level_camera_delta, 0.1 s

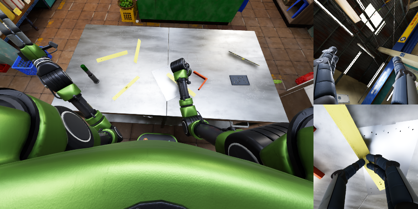R 189 734 465, -1 100 2, -92 0 -39, 2, tips 0 -10 145, 12 9 147, -12 9 146. L -504 224 390, -25 -86 44, -66 49 57, 126, tips 0 75 145, 12 -74 147, -12 -74 147. Base. Camera 1559, 0 93 36, 100 0 0

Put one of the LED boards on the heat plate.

R497504502498497498498t500502500i500497499m500499499 L500500500500500500500i500500500m500500500
